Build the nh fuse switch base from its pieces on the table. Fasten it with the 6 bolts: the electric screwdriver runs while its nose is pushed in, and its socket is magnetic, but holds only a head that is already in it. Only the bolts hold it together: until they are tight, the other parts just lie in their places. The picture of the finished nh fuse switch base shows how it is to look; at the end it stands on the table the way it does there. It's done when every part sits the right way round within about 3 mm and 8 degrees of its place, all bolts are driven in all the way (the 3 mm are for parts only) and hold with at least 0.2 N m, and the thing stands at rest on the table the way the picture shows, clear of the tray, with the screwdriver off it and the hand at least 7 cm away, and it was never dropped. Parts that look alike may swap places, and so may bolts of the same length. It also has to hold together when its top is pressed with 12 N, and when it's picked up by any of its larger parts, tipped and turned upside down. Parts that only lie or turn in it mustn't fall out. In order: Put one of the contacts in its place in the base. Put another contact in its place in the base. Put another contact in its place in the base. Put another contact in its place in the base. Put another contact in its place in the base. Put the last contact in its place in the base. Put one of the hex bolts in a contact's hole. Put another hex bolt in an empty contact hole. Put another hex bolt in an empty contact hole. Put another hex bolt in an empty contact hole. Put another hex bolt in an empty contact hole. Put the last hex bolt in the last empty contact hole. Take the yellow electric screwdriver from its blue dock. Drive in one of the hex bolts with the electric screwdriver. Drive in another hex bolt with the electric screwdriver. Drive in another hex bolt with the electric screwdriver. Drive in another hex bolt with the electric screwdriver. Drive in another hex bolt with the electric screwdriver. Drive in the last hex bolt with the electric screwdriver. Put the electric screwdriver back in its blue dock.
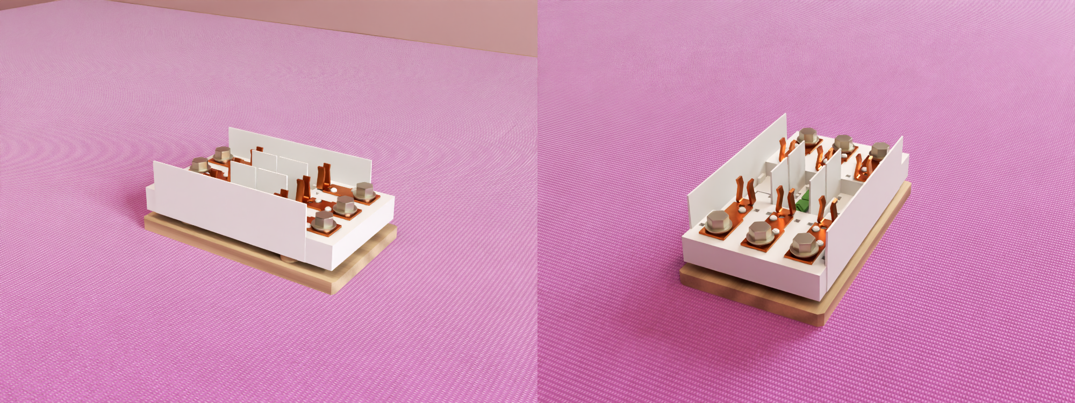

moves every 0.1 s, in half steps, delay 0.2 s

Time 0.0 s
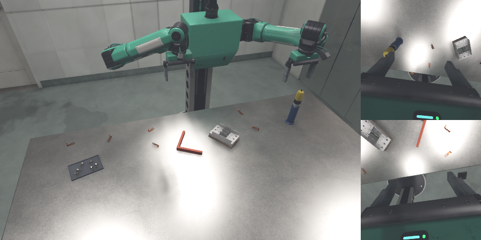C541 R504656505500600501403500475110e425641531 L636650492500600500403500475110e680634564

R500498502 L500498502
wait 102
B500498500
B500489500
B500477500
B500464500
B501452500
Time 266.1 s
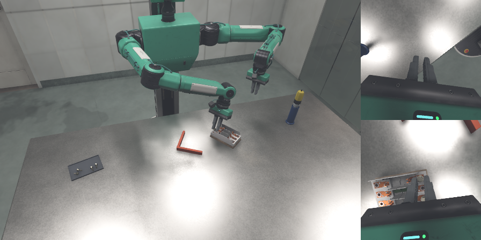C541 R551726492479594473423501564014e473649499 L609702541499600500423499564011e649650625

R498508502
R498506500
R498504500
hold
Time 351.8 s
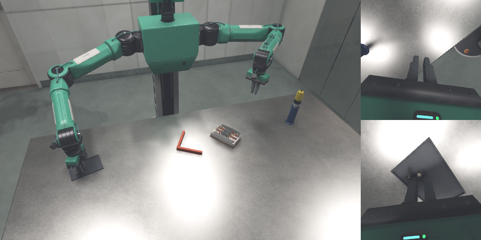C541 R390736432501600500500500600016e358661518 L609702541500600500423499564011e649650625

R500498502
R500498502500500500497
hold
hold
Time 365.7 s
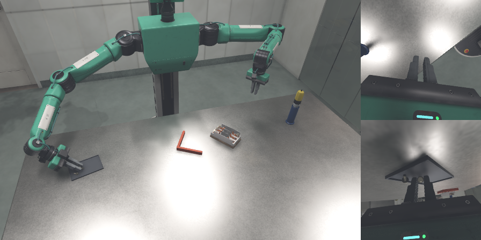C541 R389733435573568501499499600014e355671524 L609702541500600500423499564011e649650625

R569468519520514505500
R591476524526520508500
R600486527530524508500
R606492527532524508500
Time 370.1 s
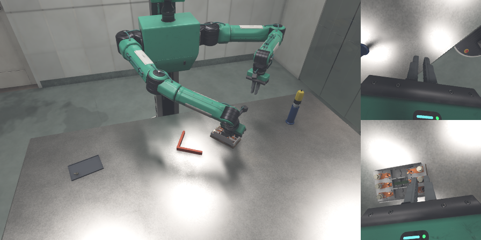C541 R575723478530588537578500437014e478658502 L609702541499600500423499564011e649649625

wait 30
R498498502
R498502502498500496500
R498504502
R496506502498500496500
R498504502
R496504502
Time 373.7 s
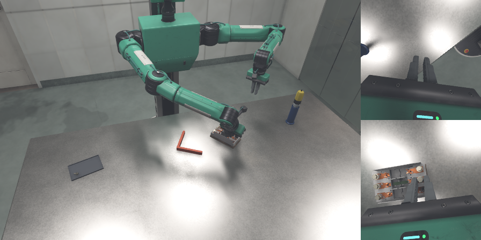C541 R575724478532588536578498437014e476658501 L609702541499600500423499564011e649649625

R498502502
R496504502
R498504502
R498504502
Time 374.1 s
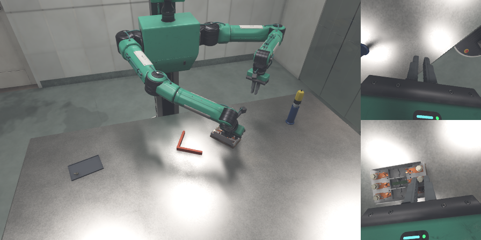C541 R575725478532587536578497437014e476659501 L609702541499600500423499564011e649649625

R498504502
R496506502
R496506502
R496504502
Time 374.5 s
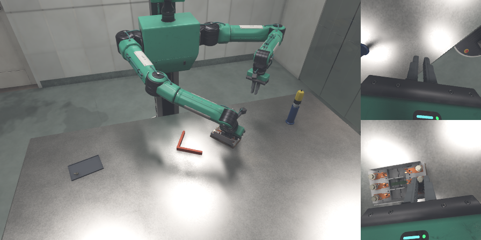C541 R575727478532587536578497437014e477660501 L609702541499600500423499564011e649649625

R498502502
hold
hold
hold
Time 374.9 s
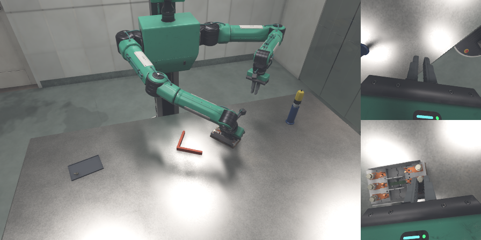C541 R575728478532587536578497437014e477661501 L609702541499600500423499564011e649649625

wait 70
R496498502500500500515
R496498502500500500506
R498498502500500500495
R498498502
R498496502
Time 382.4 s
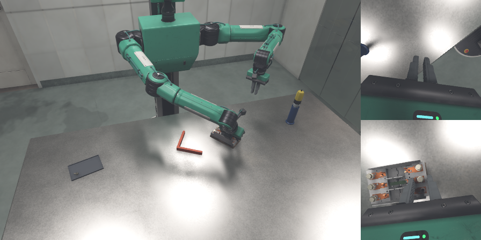C541 R575728478532587536578498437020e477661501 L609702541499600500423499564011e649649625

R496490502500500500497
R496484500
R494476500
R494472500
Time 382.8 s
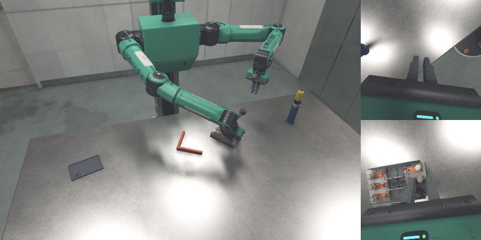C541 R575728478532587536578498437022e477660501 L609702541499600500423499564011e649649625

R494466498
R496458498
R496446500
R496446502
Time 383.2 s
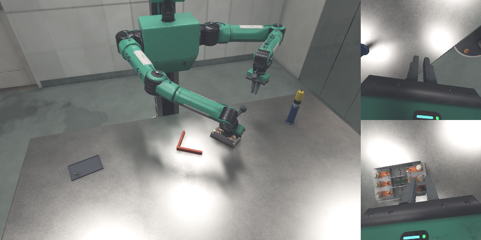C541 R575722477532588536578498437020e476656500 L609702541499600500423499564011e649649625

R494456502
R496474502
hold
R498496502
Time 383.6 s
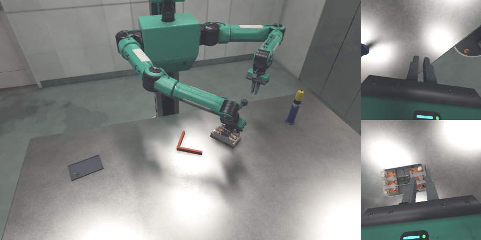C541 R574713477532588536578498437020e474652499 L609702541499600500423499564011e649649625

hold
hold
hold
B500504500
B500515500
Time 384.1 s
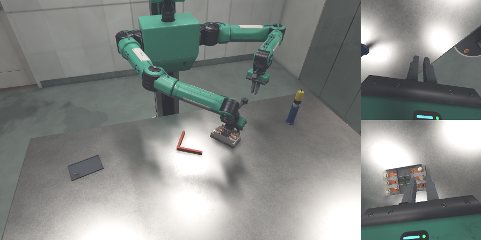C541 R574712477532587536578498437020e474651499 L609702541499600500423499564011e649649625

B500530500
B500543500
B500551500
B500553500
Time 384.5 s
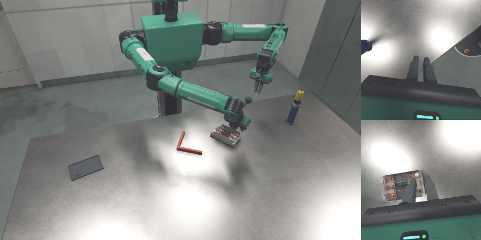C541 R581711479532587536578497437020e480651501 L616702543500600500423500564011e655649627

B500547500
B500535500
B500520500
hold
